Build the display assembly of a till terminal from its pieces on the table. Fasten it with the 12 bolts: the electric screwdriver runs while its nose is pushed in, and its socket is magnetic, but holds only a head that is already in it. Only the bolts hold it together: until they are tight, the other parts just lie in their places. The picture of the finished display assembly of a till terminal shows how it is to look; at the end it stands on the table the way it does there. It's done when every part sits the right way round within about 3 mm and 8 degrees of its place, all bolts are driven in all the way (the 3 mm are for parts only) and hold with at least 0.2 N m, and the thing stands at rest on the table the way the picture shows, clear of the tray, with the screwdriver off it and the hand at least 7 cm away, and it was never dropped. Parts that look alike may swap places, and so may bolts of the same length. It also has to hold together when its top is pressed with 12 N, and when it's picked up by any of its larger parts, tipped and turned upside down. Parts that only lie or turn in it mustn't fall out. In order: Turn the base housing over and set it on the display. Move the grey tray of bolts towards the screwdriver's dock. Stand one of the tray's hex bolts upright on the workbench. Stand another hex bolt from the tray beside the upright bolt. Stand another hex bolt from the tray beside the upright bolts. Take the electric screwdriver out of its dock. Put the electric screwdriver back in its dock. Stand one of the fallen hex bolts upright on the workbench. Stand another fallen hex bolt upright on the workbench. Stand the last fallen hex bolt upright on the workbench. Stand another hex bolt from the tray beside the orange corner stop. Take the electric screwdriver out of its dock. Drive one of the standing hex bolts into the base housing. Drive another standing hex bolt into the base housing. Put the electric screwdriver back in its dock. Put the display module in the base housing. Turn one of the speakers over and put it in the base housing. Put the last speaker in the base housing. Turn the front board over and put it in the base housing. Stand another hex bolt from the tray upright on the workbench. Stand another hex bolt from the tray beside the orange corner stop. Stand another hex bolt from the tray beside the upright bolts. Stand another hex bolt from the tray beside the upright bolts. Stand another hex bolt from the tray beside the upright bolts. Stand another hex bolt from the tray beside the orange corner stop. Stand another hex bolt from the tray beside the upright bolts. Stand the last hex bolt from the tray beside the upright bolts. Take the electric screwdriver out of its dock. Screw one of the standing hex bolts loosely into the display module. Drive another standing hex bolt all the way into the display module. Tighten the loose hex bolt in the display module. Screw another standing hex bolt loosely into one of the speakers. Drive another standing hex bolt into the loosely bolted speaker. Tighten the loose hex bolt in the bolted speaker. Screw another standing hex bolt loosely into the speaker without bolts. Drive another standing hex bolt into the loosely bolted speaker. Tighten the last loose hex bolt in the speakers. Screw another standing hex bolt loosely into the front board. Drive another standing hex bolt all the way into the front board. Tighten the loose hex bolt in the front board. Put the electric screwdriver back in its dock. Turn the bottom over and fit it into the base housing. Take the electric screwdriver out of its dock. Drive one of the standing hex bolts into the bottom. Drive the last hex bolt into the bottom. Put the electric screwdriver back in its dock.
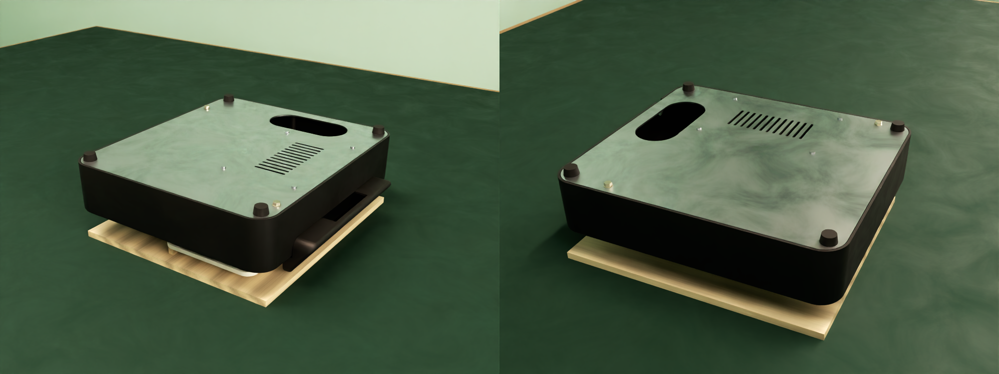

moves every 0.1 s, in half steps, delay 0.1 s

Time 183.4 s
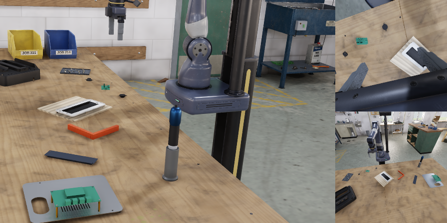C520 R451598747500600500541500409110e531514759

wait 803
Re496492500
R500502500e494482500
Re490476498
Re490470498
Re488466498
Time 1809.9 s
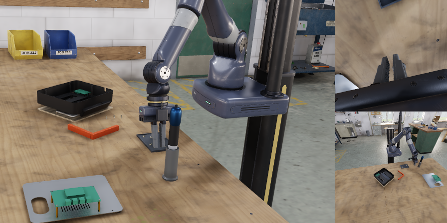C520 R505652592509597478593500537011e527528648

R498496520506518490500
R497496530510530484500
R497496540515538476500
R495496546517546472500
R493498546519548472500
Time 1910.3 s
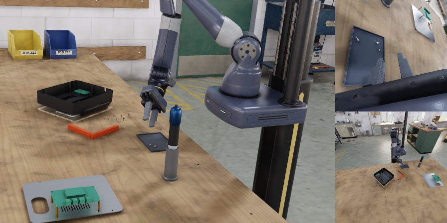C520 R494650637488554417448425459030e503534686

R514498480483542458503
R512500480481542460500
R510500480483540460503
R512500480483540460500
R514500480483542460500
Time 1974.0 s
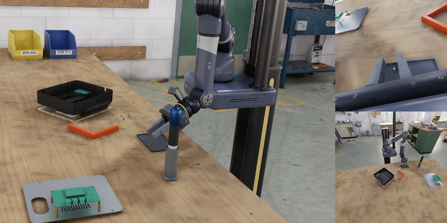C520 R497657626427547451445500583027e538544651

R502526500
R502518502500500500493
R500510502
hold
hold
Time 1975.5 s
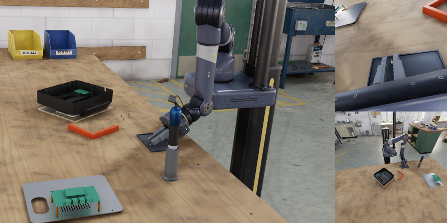C520 R497663626427547451445500583012e538551647

R500504502
R500504502
R500498502
hold
hold
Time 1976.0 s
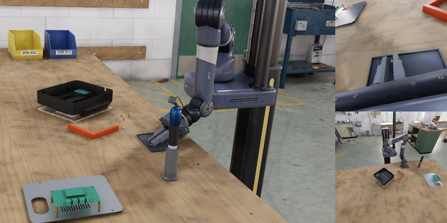C520 R497664626427547451445500583012e538552647

hold
hold
hold
hold
hold
hold
hold
hold
hold
hold
hold
hold
hold
R500498500
R498498502
R498500502
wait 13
R500500502498500500495
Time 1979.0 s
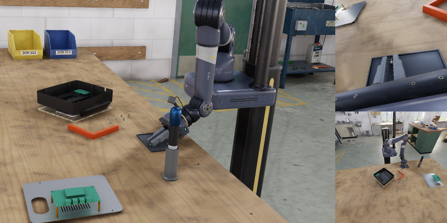C520 R497664626427547451445500583012e538552647

hold
R500500502500500500500
R500500502500500500497
hold
hold
hold
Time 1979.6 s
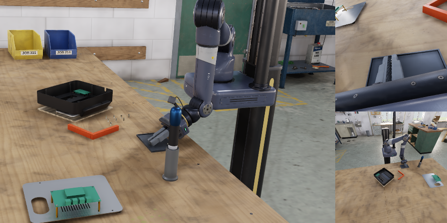C520 R497664626426547451445500583006e538553647

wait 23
R500498502
R500492502
R500486502500502500500
R498480506496508496500
R494478512490516492500
R489482524482528488500
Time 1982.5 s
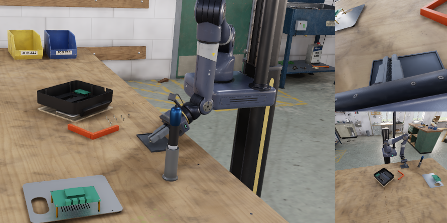C520 R497661627425547453448503586006e539550648

R487488532476538483500
R485494536472544481500
R483496536468548479500
R485496534466550481500
R487498534466550483500
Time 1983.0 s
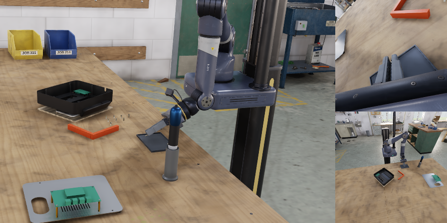C520 R493659635419551471487533594006e540545650

R487498534466550485500
R485498536464550485500
R487498536464550487500
R489498536464550487500
R489498534466550489500
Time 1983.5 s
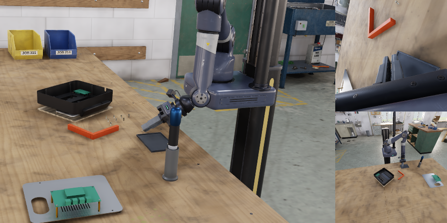C520 R489659645418557493535560572006e539541652

R489498532464552491500
R489498532464552491500
R491498530466552493500
R489498530466552495500
R489498530466552495500
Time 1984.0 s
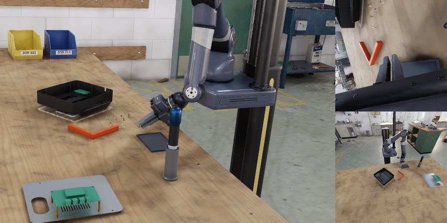C520 R487658653424564512565573523006e535537656

R491500530466552495500
R493500530466552497500
R493500530466554497500
R493498528468554499500
R495498528470554499500
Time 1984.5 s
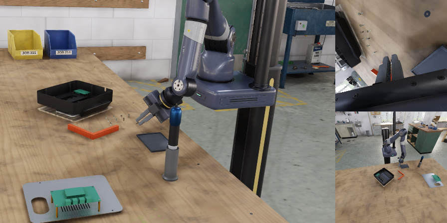C520 R484659660435572524565570471006e529534661

R495500526470554499500
R493500526470556501500
R493498528470556501500
R493498528470554501500
R495500528472556503500
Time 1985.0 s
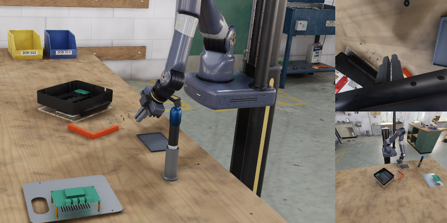C520 R483658667451581534532552421006e523530667

R495500526474556503500
R495498524474556503500
R493500524476556503500
R491500524476558503500
R493500524476558503500
